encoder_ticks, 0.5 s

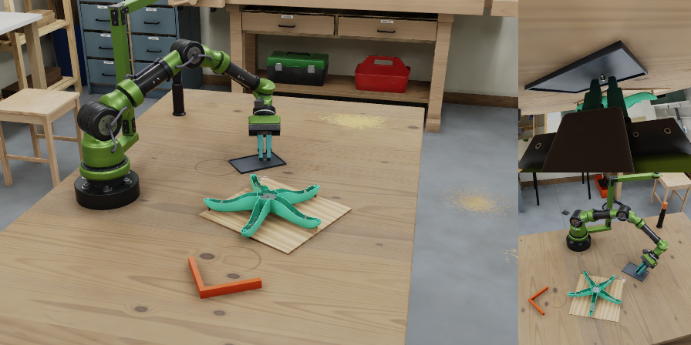R joints -57 62 -5 64 -62 104 -73, 360 303 24, 18 -68 -71, 97 26 0, 12. Camera 788 -1380 809, -23 87 -44, 97 25 -1
1396,2753,1991,2778,1346,3229,1215,12

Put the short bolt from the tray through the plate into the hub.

1386,2696,1973,2783,1328,3286,1152,32
